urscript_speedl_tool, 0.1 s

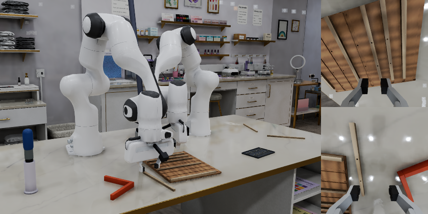R -36 440 1188, -1 100 0, -83 0 -56, 52. L 77 421 1416, 0 100 0, -22 0 97, 22. Camera 509, 0 17 98, 100 -1 0

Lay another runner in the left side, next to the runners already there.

speedl(in_tool([0.000, 0.000, 0.000, 0.00, 0.00, 0.00]), a=5) # right
rq_move(88) # right
speedl(in_tool([-0.114, 0.008, -0.088, -0.01, -0.02, 1.04]), a=5) # left
rq_move(185) # left
